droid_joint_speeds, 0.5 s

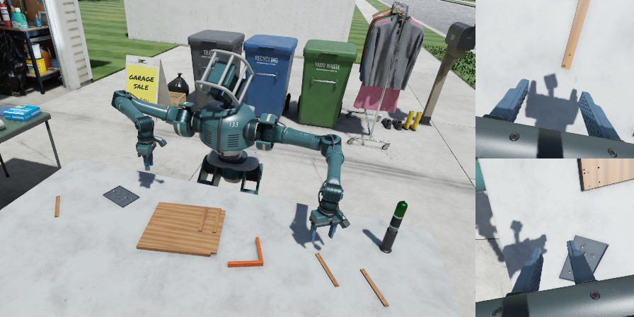R joints 137 65 -124 125 -69 87 -46, 351 -270 156, 0 0 -100, 98 18 0, 34. L joints 114 68 -123 71 -78 83 -149, 476 525 75, 0 0 -100, 51 -86 0, 70. Torso joints 254. Base. Camera 1424 418 930, -83 -21 -51, -27 96 4

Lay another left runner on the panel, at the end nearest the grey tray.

[0.00, 0.01, 0.00, 0.01, 0.00, 0.00, 0.00, 0.69, 0.01, 0.01, 0.00, 0.01, -0.01, 0.00, 0.01, 0.36, 0.000, 0.132, 0.045, 0.000]
